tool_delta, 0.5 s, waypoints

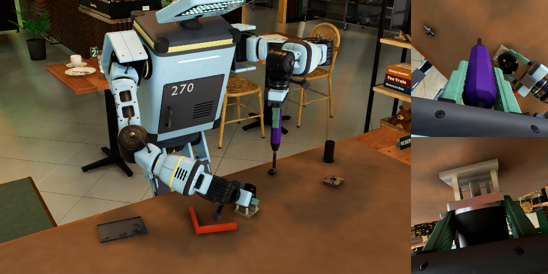R 134 822 1341, 47 57 67, -82 0 57, 60. L 234 576 1425, 0 100 0, -32 0 -95, 32. Camera 870, 0 40 91, 100 1 0

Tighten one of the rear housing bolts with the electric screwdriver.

R502500501500500500494 L461583503500500492494
